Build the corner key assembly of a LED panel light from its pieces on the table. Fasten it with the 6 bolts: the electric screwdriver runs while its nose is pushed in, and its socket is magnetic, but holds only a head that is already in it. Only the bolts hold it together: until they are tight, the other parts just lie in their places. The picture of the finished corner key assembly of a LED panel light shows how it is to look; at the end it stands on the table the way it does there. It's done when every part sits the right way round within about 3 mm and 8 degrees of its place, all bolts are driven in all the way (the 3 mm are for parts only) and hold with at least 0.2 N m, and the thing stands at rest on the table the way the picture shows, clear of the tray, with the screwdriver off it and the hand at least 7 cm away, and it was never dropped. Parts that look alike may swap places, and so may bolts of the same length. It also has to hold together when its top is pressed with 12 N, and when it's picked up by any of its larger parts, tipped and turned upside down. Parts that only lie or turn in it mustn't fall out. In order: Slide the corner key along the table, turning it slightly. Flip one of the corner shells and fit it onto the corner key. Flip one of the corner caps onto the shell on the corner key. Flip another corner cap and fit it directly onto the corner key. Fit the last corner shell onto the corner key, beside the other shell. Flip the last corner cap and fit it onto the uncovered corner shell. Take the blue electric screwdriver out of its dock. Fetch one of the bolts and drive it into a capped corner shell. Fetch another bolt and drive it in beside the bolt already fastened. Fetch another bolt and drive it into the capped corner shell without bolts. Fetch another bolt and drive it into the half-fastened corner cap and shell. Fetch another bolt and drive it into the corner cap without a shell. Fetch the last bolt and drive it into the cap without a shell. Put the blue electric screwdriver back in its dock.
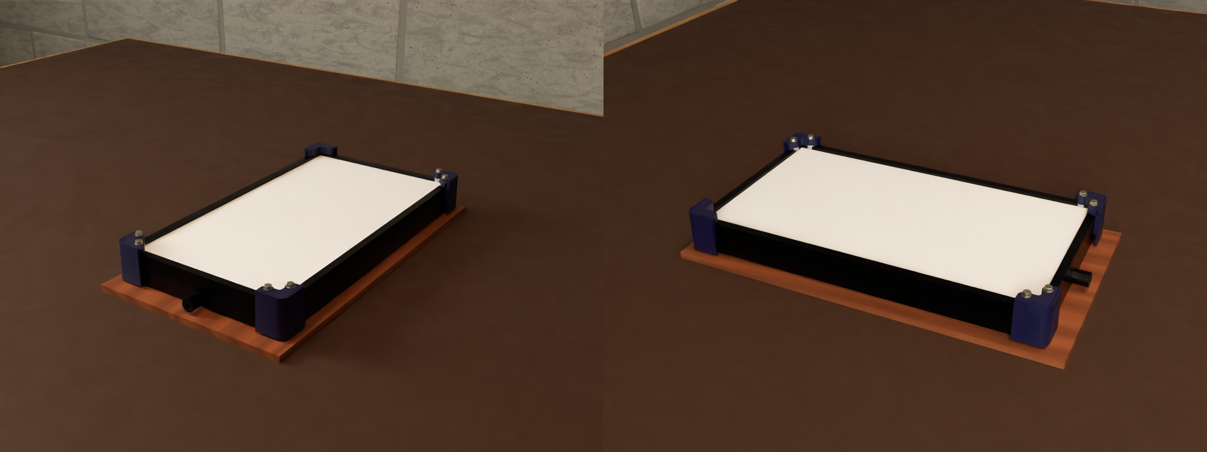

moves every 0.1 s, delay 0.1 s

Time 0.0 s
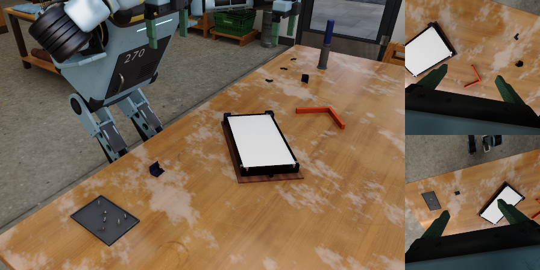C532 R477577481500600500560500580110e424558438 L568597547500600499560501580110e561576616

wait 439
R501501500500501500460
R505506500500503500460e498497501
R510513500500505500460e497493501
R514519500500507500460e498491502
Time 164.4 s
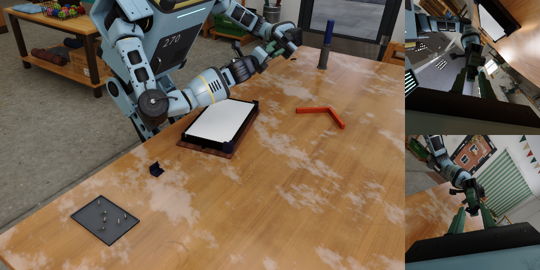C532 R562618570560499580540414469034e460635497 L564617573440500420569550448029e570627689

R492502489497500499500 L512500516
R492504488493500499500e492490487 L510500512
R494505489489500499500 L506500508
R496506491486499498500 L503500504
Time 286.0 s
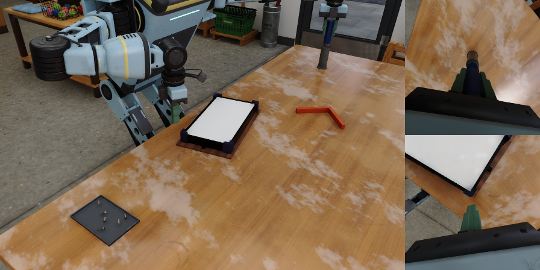C532 R478642487500600499535499406000e404582466 L643625646500600499597500475030e577585684

L499476499
L500468499
L501461500
L501457500
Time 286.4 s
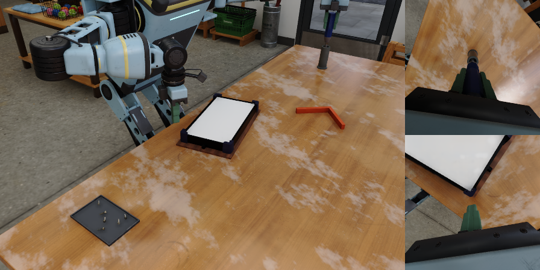C532 R478642487500600499535499406000e404582466 L643613646500600499597500475030e579581681

L500455500e504478488
L500456499e501470490
Re500503500 L500464499
L500476500e498478495
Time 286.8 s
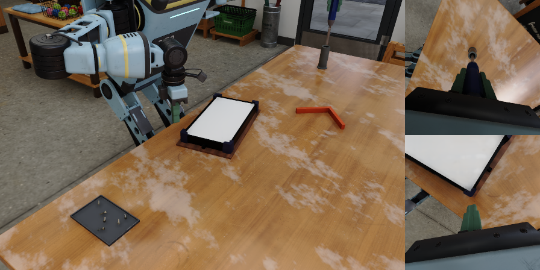C532 R478642487500600499535499406000e404580466 L643596646500600499597500475030e580572677

L499484501
L499485500e498488499
L500495500
hold
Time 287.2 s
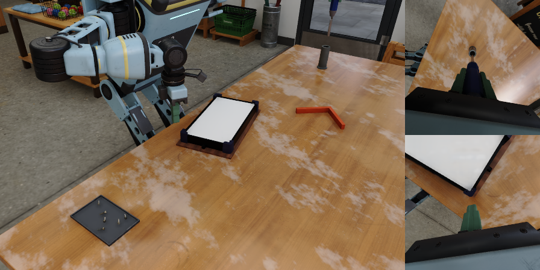C532 R478642487500600499535499406000e404582466 L643587646500600499597500475030e579565675

hold
hold
hold
B500497500
B500492500
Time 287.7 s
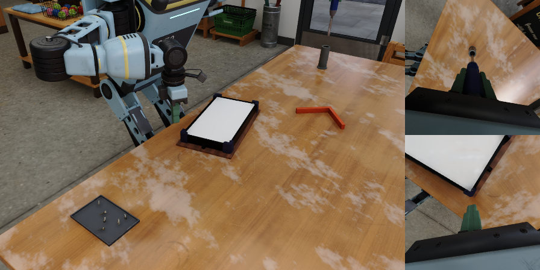C532 R478642487500600499535499406000e404582466 L643588646500600499597500475030e579565675

B500486500
B500480500
B500475500
B500471500
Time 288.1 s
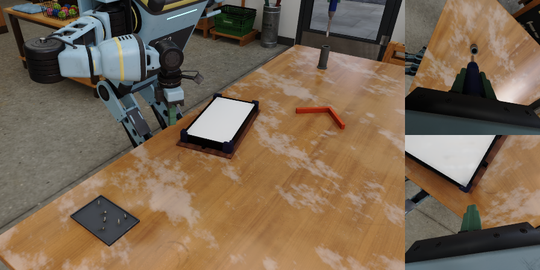C532 R474642482500600499535499406000e399582459 L639588641500600499597500475030e574565668

B500468500
B500467500
B500466500
B500466499
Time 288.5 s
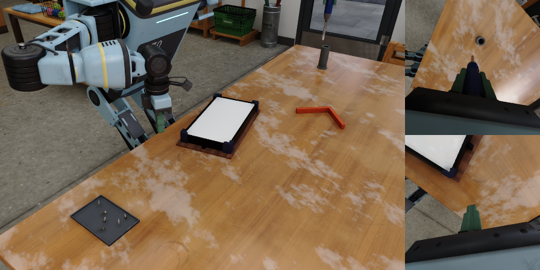C532 R466642472500600499535499406000e392582451 L632588631500600499597500475030e568565659

B500468499
B500472500
B500475500
B500480500
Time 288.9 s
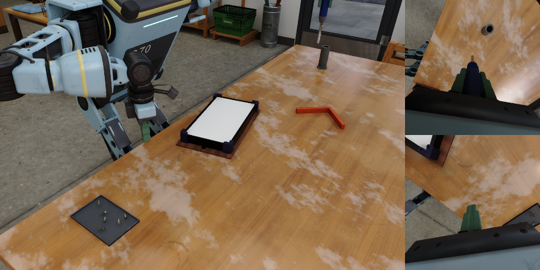C532 R458642460500600500535500406000e384582440 L623588619500600500597500475030e559565648

B500486500
B500492500
hold
hold
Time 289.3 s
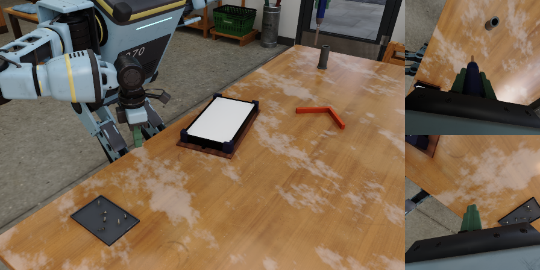C532 R453642455500600500535500406000e379582434 L619588613500600500597500475030e555565643

hold
hold
hold
hold
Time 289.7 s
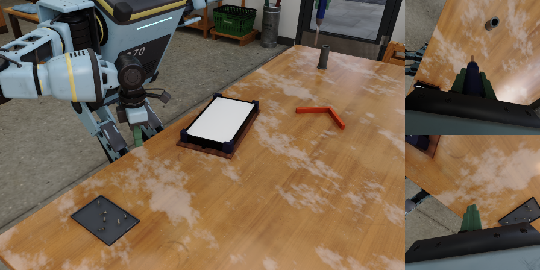C532 R454642455500600499535499406000e380582434 L619588614500600499597500475030e555565643

hold
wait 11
R499500499500500500514
R497501494500500500510
R494501487
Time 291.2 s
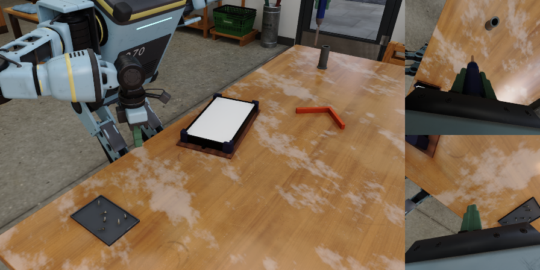C532 R454642455500600499535499406002e379582434 L619588614500600499597500475030e555565643

R491502480500499500500
R489503473
R486504467500499500500
R483504462
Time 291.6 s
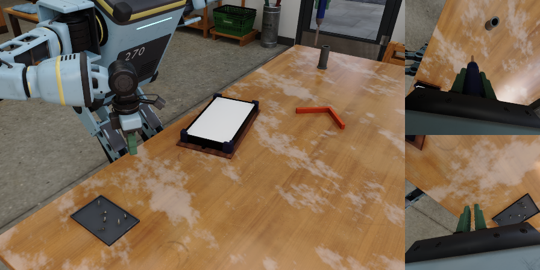C532 R450643447500600500536500407010e374583436 L619588614500600499597500475030e555565643

R482505459500499500500
R482505457
R482506457500499500500
R483507459
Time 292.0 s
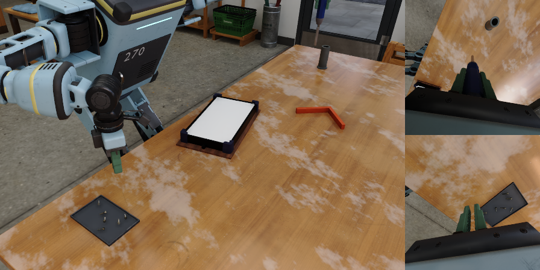C532 R442645429500600500537500407010e366583439 L619588614500600499597500475030e555565643

R485507465499499500500
R488507472
R492507479
R494508486
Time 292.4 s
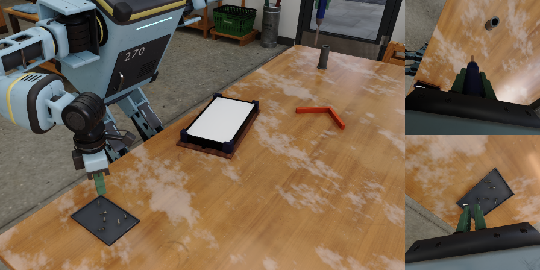C532 R435649412500600500538500408010e364583440 L619588614500600499597500475030e555565643

R497509492500499500500
R499508496
R500506498
R500504499
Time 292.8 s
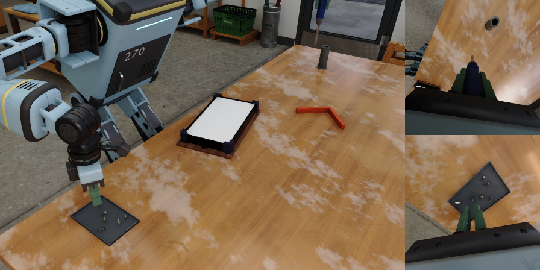C532 R434652409500600500539500408010e365584440 L619588614500600499597500475030e555565643

R500503500
hold
R500501500
hold
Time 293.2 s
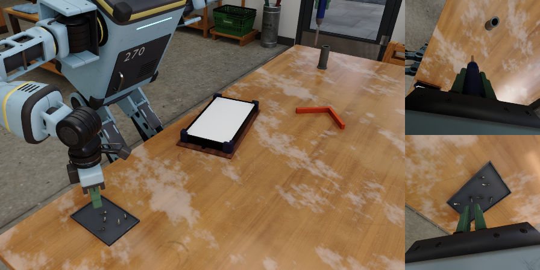C532 R434653409500600500539500408010e365584440 L619588614500600499597500475030e555565643

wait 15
R499502501
R499508502500501500500
R500514502500502500500
R501516501
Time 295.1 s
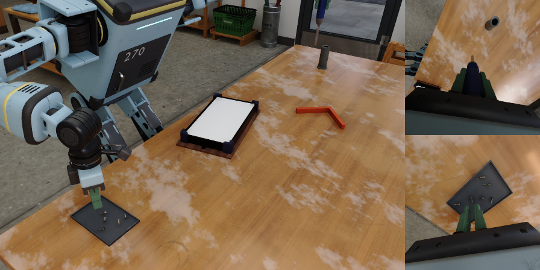C532 R434655409500600500538500408010e365584440 L619588614500600499597500475030e555565643

R500514501500501500500
R499511501
R500508500
R500506500
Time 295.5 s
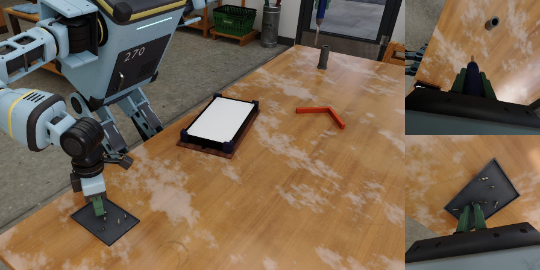C532 R434661410500600500537500407010e366585439 L619588614500600499597500475030e555565643

R500504500
R500503500
R500502500
R500502500500500500490
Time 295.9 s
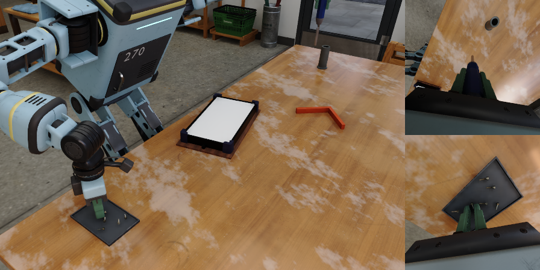C532 R434663410500600500537500407010e366586439 L619588614500600499597500475030e555565643

hold
hold
hold
hold
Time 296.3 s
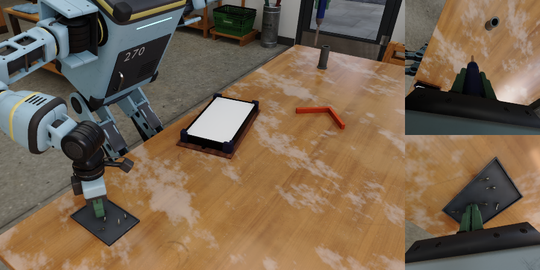C532 R434663410500600500537500407002e367586439 L619588614500600499597500475030e555565643

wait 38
R500498500 L497499496
R500490500 L493500491500501501500
R503481504500500499500 L488501485499502502500e499499503
R509477511501500497500 L483502479498503503500
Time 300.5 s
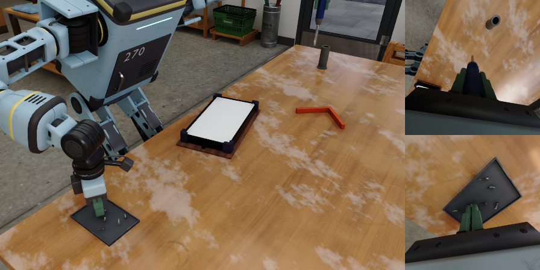C532 R434661410500600500537500407002e366585439 L618588612500600499597500474030e555565643

R518479519503500494500 L479503473498504504500
R527485529504500491500 L475505467498504504500e499499500
R534489536505499489500e503499498 L472504461498505504500
R535493539506499488500 L470503461498505505500
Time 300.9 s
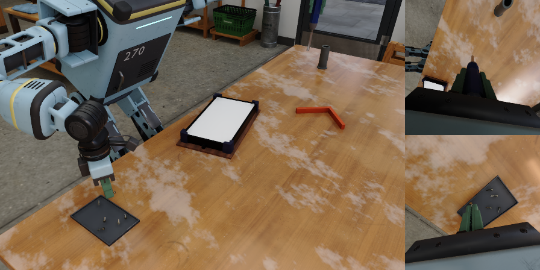C532 R442652418509600503537500407002e365584440 L609590600494600497595504469030e555565644

R538494539506500487500 L469503459497505505500
R537498541506500488500 L469507459497505505500
R537496541505499488500 L469504459497505505500e504501489
R536497541505500488500 L468504459497505505500
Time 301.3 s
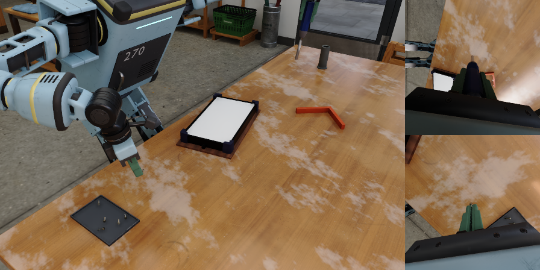C532 R458650436526596511538501407002e368584438 L595592583487599494592509461030e556566641

R536497541505500487500 L469505459496505505500
R535498541506499487500 L469507459497505505500e504502482
R536495541506499487500e519508493 L469504458496505504500
R536494541505500487500 L468503459496505504500
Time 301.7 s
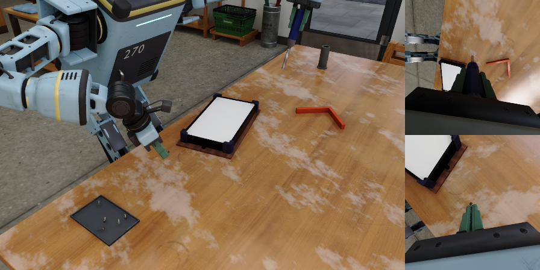C532 R475649454544588519539500408002e375587436 L581595565479597491588514454030e558566634

R538492540505500487500 L469502459496505505500
R536496540505500488500 L470505459497505505500e504500474
R534496538505500488500 L469506458496505504500
R531497536505500489500 L468505459496505504500
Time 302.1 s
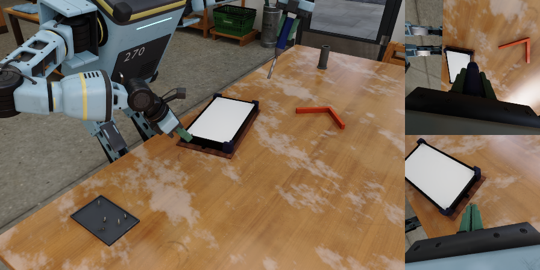C532 R491646471559577525539500408002e387589433 L567597547472595488583518446030e560567623

R526498530504500492500 L468506460496505505500e501503471
R520496520502500494500 L470504460496505504500
R514497514501500496500 L470504459496504504500
R510498509501500497500 L469504459496504504500
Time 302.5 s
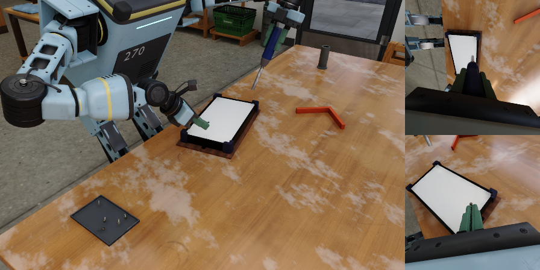C532 R504644485569566529539500408002e399596433 L552600527464592485576519438030e560569607

R507499506501500498500 L469505460496505504500
R505499504 L469505460495505504500
R503499502 L472504462495504504500
R502499501 L475504467496503504500
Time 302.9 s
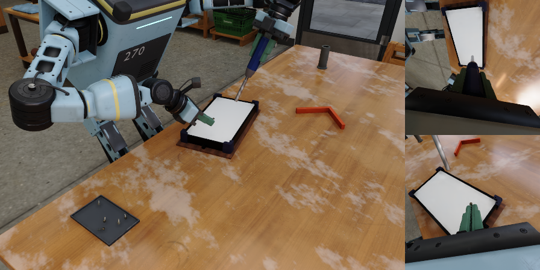C532 R507643487570564530539500408002e402598433 L538602509458589482571520432030e558573592

R502499500 L480502475497503503500e493502478
R501499500 L486501482498502502500
L490501487498501501500
L492501490498501501500
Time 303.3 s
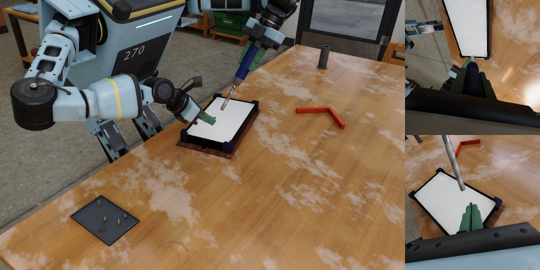C532 R507643488570564530539500408002e402598433 L530604499453586480567520429030e555574584

L495499493
L496500496
L497500498
L498499498
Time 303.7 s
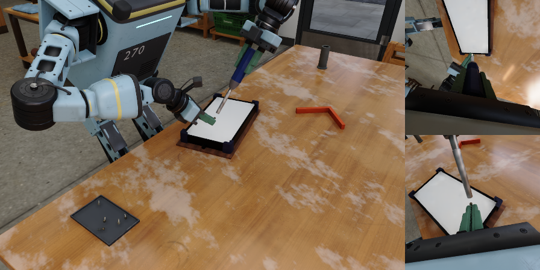C532 R507643488570564530539500408002e402598433 L528604496453586479567519428030e554574582

L499499498499501501500
hold
L500499500500500500500
hold
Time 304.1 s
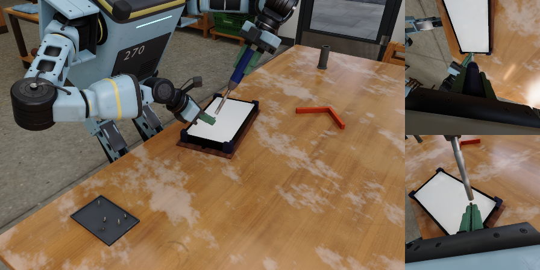C532 R507643488570564530539500408002e402598433 L527604495452585479566519427030e554574582

hold
hold
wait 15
R500499500
R500496499
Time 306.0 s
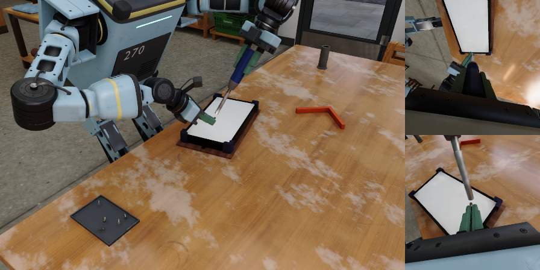C532 R507643488570564530539500408002e402598433 L527604495453586479566519427030e554574582

R500493497
R501493497
R501494499
R501496500
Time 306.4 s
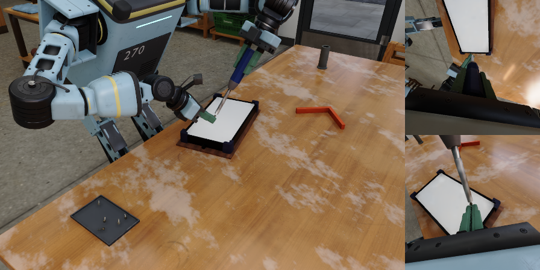C532 R507640487570564530539500408002e402596433 L527604495453586479566519427030e554574582

R502496500
R502497501
R501498501 L500499501501498501500
R500498500 L500500500507487504500
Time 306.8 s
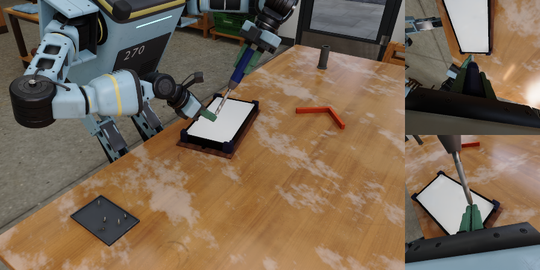C532 R508639487570565530539500408002e402596433 L527604495453586479566519428030e554574582

R499498500 L499500500513477506500
L500500500516472507500
R500500501 L500499500517471507500e500491501
R501501501e501500500 L500499500517471507500
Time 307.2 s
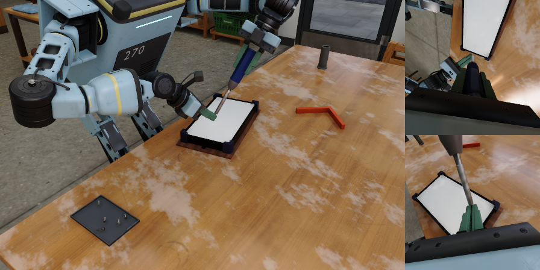C532 R508639487570564530539500408001e402596433 L527604495452585480585540466030e554572582

R501500500 L500499501516471506500e500492502
R502498498e500496501 L500496500515471506500
R499503499 L499503501514475507500
R500497499 L500497500502497501500
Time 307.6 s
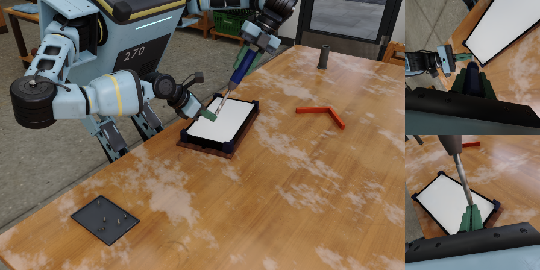C532 R509638487571564530539500408001e403595433 L527603495453586479585550513030e554567583

R499502501500500500500 L499502501489521496500
L500499501482533492500
L500499500480537491500
L500499500480538491500
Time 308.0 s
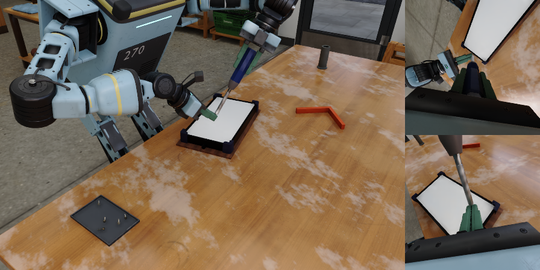C532 R508639487571564530539500408001e403595433 L527604495453586479586539466030e554572582

L500500500481535492500
L500500500489520496500
R500499501 L500499500498504499500
L499499500e500496500
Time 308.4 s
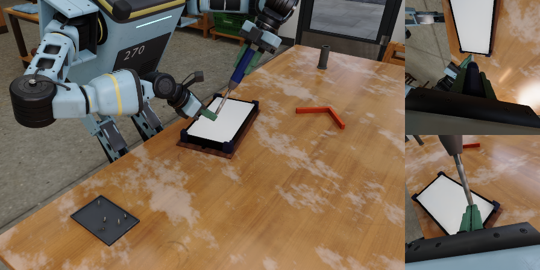C532 R508639487571564530539500408001e403595433 L527604495452585479572524435030e554575582

hold
R500499500
hold
hold
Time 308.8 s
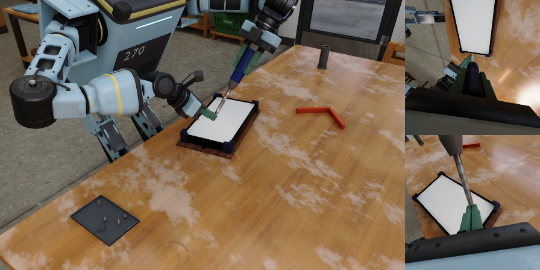C532 R508638487571564530539500408001e403596433 L527604495453586479573525436030e554574582

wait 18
R500500500500500500514
hold
hold
hold
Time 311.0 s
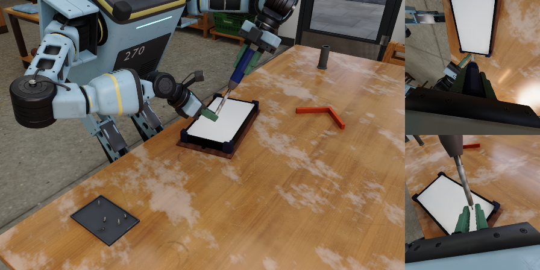C532 R508638487571564530539500408015e403596433 L527604495453586479573525436030e554574582

R500501500 L500499500500500501500
R496505499
R492510497
R493517498 L500498498500500498500
R498522501 L499497495501501496500
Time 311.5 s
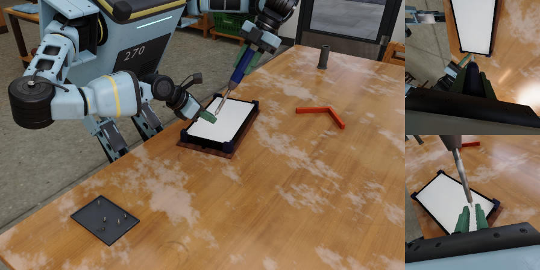C532 R506641486571564530539500408015e400597433 L527604495452586479573525436030e554574581

R502522503e504509503 L497499491502502493500
R503519503 L496501488503502490500
R502514502 L494502484504502488500
R501511502 L493503481505503487500
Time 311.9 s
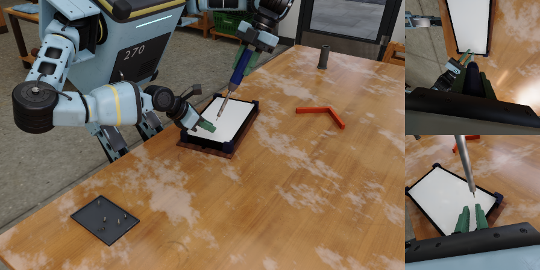C532 R507650487571564530539500408015e402601434 L526604491461591483574520435030e551570576

R500507501 L492502479505504485500
R500505500 L493502478505504484500
R500503500 L493502481505503486500
R500502500 L494502484504502488500
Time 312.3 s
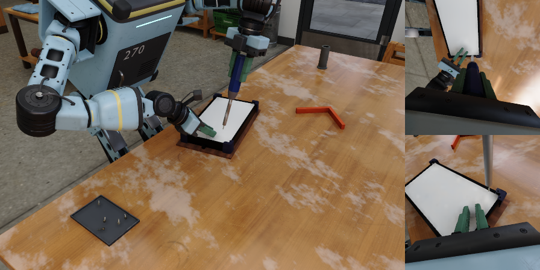C532 R507653488571564530539500408015e402603435 L523605482482598492573508432030e540564562

R500502500 L496502488503502491500
L498502491502502494500
L499503494502501496500
L498503495501501497500
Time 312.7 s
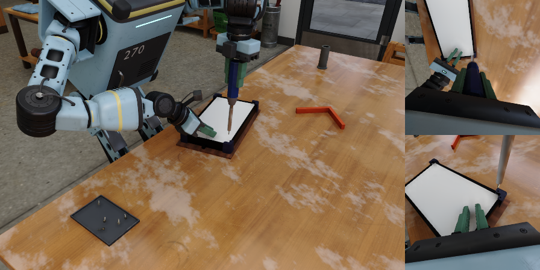C532 R507653488571564530539500408015e402603435 L521607477496600498572502430030e532562554

L499503497500501498500
L500503499500500499500
L500502500
L500502500
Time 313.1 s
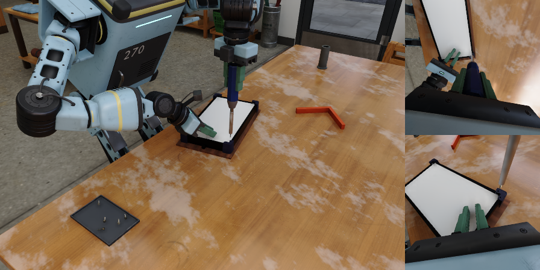C532 R507653488571564530539500408015e402603435 L520609475499600499571500430030e529562552

hold
hold
hold
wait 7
L500499500501500499500
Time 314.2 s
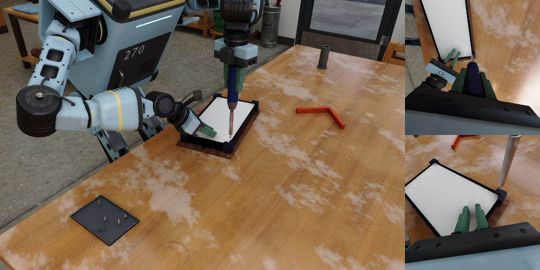C532 R507653488571564530539500408015e402603435 L520609475499600499571500430030e530563552

hold
hold
hold
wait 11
L500501500
